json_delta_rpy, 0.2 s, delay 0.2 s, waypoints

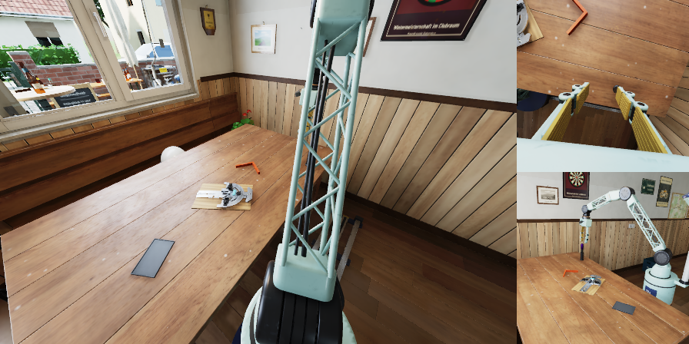R 339 -809 1038, 6 -3 -100, 3 -100 3, 70. Base. Head -56 37. Camera 28 138 1456, 45 -67 -60, -83 -56 0

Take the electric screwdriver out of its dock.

{"arm": {"position": {"x": -37.3, "y": -69.4, "z": -20.7}, "rotation": {"roll": -0.9, "pitch": 0.5, "yaw": -0.4}}, "base": {"forward": 0.0, "left": 0.6, "turn_left": 0.0}, "head": {"pan": 0.6, "tilt": 0.1}}
